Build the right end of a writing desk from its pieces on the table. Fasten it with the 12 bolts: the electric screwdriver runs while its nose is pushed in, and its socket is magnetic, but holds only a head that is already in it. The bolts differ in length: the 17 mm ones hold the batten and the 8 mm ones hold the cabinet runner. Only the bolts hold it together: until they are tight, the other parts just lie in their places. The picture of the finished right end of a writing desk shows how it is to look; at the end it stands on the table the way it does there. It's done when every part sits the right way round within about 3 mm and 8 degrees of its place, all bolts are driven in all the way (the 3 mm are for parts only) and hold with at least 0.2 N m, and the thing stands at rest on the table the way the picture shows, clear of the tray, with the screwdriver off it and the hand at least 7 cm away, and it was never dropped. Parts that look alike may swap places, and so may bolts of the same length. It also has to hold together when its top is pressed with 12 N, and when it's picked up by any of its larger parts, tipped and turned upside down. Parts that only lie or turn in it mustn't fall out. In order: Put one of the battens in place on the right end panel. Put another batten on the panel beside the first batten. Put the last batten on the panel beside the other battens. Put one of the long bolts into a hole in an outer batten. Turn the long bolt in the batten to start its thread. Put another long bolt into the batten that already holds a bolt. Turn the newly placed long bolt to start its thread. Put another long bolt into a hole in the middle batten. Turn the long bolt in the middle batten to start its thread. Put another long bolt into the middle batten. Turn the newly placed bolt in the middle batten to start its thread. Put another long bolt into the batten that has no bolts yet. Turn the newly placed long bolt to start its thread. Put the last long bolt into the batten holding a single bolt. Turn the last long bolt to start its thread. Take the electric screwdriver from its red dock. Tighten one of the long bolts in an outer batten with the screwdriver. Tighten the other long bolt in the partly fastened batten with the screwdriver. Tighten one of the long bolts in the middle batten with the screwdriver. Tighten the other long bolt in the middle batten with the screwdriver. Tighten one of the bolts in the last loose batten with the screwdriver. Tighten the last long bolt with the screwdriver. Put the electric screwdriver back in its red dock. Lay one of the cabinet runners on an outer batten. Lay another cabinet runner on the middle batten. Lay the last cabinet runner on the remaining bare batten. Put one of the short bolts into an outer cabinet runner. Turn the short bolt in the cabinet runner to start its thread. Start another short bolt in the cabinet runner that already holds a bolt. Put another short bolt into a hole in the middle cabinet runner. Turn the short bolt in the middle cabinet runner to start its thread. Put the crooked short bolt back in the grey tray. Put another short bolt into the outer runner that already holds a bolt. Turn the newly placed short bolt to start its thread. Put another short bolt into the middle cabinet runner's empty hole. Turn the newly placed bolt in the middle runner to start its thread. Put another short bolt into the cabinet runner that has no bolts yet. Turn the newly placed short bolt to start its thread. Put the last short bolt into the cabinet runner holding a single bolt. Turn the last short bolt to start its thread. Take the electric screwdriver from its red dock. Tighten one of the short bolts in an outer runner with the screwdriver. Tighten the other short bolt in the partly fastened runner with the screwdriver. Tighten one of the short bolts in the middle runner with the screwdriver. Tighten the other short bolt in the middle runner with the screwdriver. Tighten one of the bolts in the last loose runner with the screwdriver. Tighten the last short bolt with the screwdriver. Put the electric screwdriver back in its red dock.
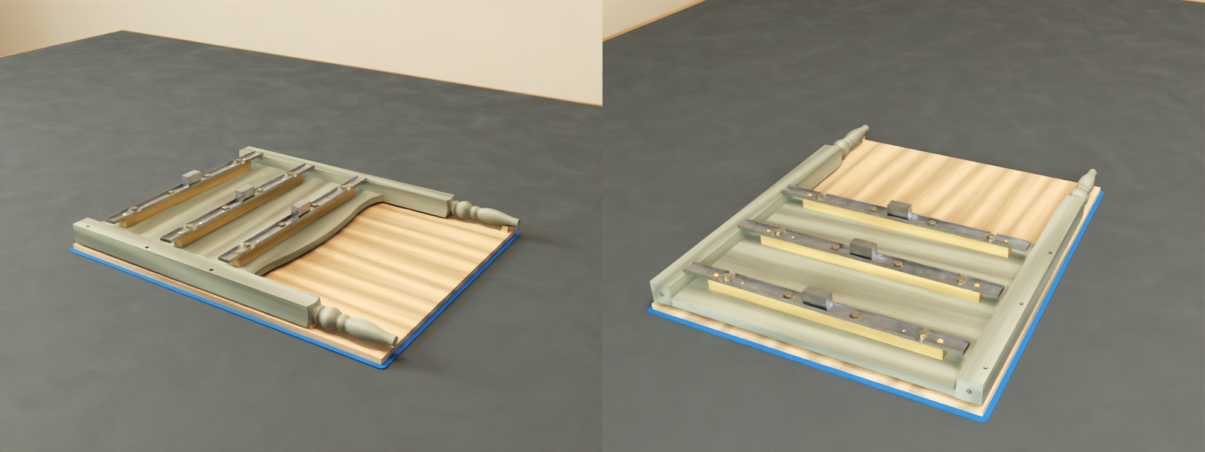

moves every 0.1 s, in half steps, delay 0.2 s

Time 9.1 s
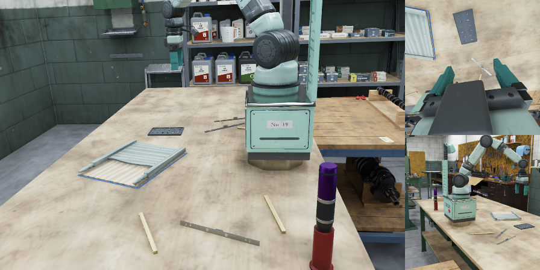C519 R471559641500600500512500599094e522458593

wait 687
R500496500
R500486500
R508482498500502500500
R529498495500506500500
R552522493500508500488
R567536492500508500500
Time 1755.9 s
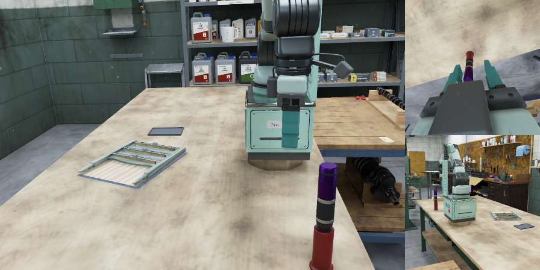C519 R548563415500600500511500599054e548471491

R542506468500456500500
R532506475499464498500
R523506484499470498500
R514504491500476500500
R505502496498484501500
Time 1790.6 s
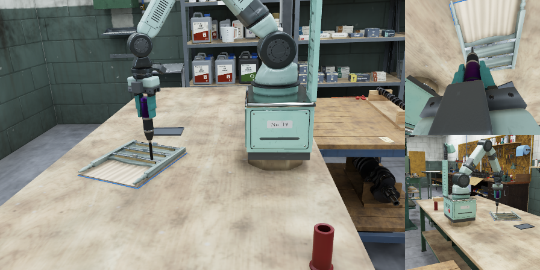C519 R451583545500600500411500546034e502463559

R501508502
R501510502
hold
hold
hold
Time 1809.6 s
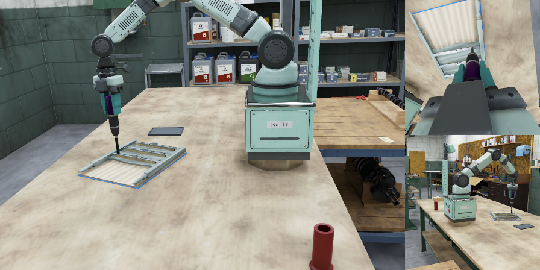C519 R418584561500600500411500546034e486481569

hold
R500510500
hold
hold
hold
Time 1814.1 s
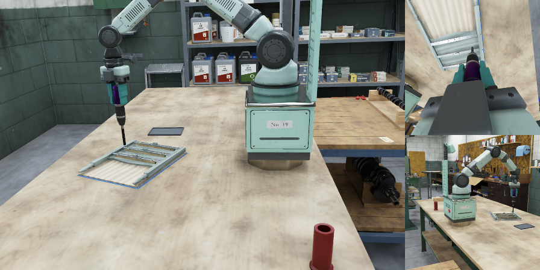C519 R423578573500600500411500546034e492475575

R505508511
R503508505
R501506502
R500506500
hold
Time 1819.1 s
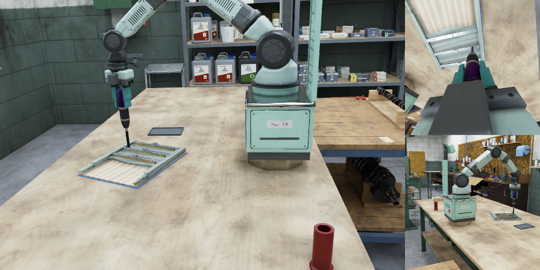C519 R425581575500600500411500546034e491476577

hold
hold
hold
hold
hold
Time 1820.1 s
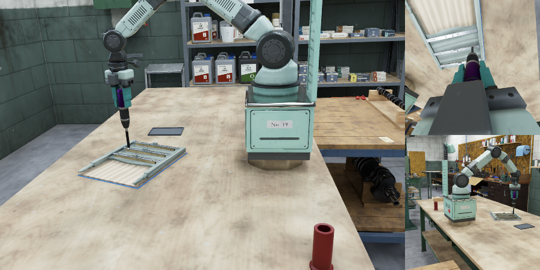C519 R425582575500600500411500546034e491476577

hold
R502508499
R501510497
hold
hold
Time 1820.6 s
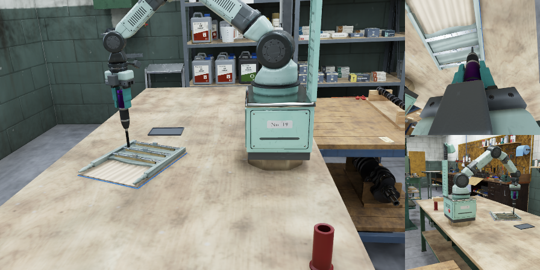C519 R425582575501600501411500546034e491476576

R500510500
hold
R500508500
R500510500
hold
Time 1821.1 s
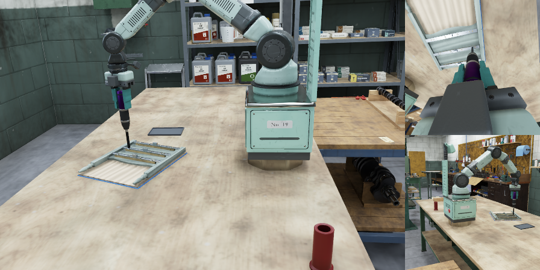C519 R425583575501600500411501546034e491477576

hold
hold
R502510499
hold
R500510500
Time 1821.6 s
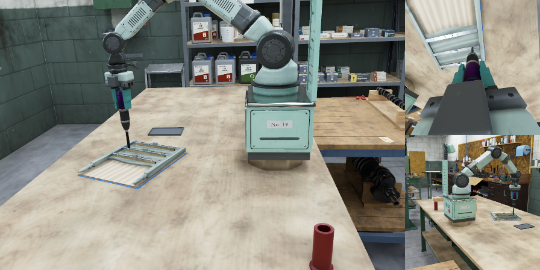C519 R425583575501600500411501546034e491477577

R500510500
hold
hold
hold
R500512500
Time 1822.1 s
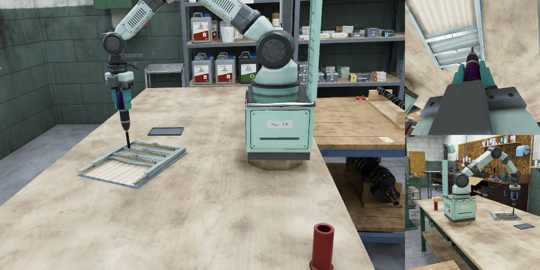C519 R425584575501600500411501546034e490477577

hold
hold
R502510499
hold
hold
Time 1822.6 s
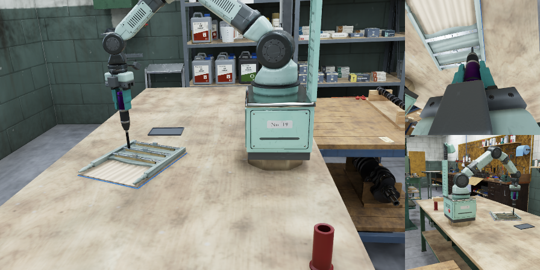C519 R425584575501600500411501546034e490477577

R500510500
hold
R500512500
hold
hold
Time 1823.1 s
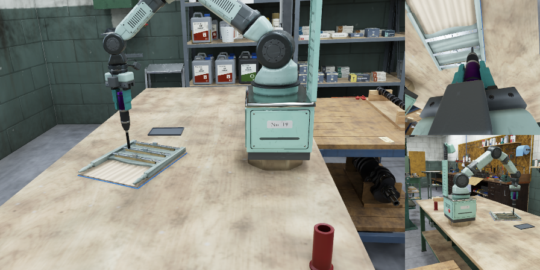C519 R425584575501600500411501545034e490477577

R502510499
hold
hold
hold
hold
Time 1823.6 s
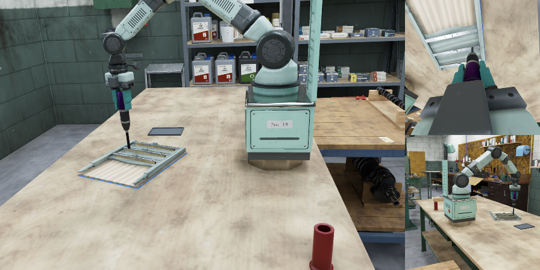C519 R425584575501600500411500546034e490477577

R500512500
hold
hold
hold
hold
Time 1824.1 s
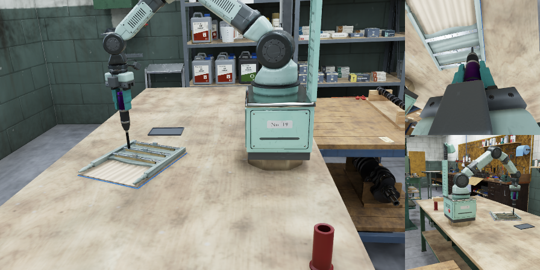C519 R425584575501600500411501546034e490477577

hold
hold
hold
hold
hold
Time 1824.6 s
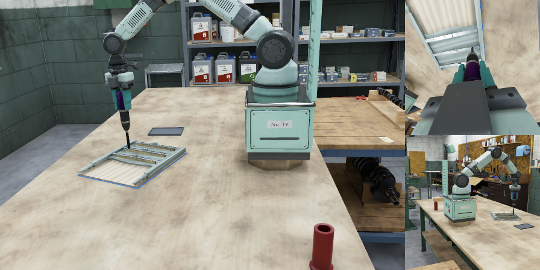C519 R425584575501600500411501546034e490477577

hold
hold
hold
hold
hold
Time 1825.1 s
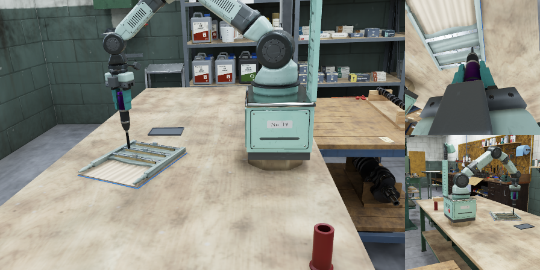C519 R425584575501600500411501546034e490477577

hold
hold
hold
hold
hold
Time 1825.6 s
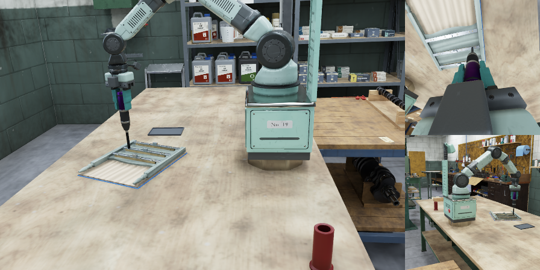C519 R425584575501600500411501546034e490477577

hold
hold
hold
hold
hold
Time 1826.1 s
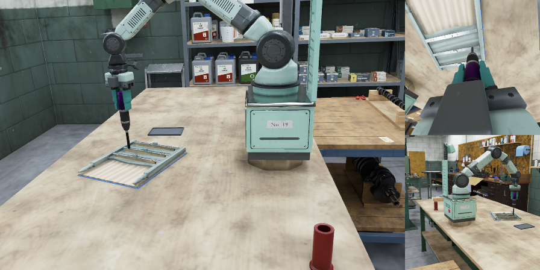C519 R425584575501600500411501546034e490477577

hold
hold
hold
hold
hold
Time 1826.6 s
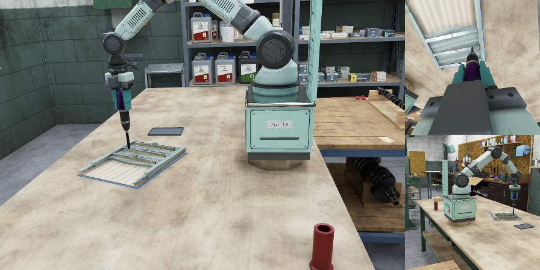C519 R425584575501600500411501546034e490477577

hold
hold
hold
hold
hold
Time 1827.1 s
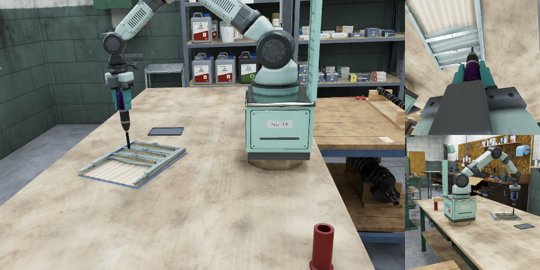C519 R425584575501600500411501546034e490477577

hold
hold
hold
hold
hold
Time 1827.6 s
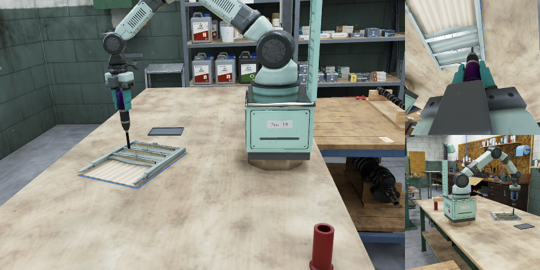C519 R425584575501600500411501546034e490477577

hold
hold
hold
hold
hold
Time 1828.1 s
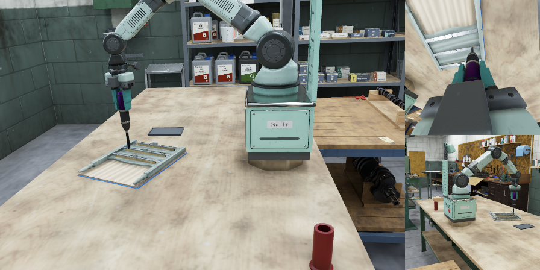C519 R425584575501600500411501546034e490477577

hold
hold
hold
hold
hold
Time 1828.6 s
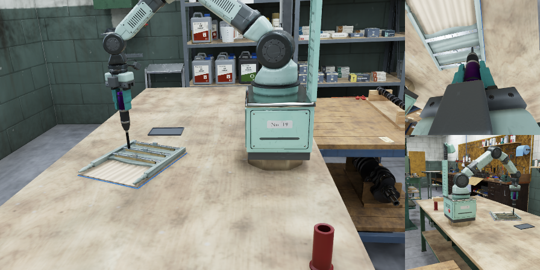C519 R425584575501600500411501546034e490477577

hold
hold
hold
hold
hold
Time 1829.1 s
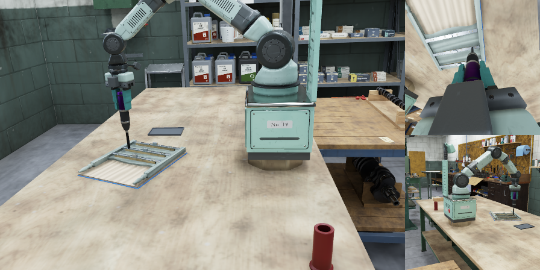C519 R425584575501600500411501546034e490477577

hold
hold
hold
hold
hold
